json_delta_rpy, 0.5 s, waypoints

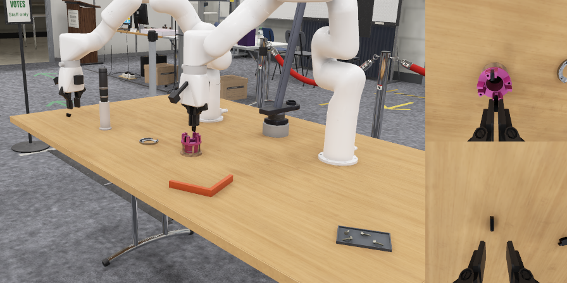R 503 -683 65, 0 1 -100, -97 -24 0, 30. L 389 -11 118, 0 -1 -100, 15 -99 1, 5. Camera 1348 1200 510, -62 -73 -29, -76 65 2

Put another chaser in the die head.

{"right": {"position": {"x": -0.2, "y": -2.2, "z": -12.3}, "rotation": {"roll": -0.1, "pitch": -0.5, "yaw": -0.5}}, "left": {"position": {"x": 0.1, "y": -0.1, "z": 0.1}, "grip": 0.00}}
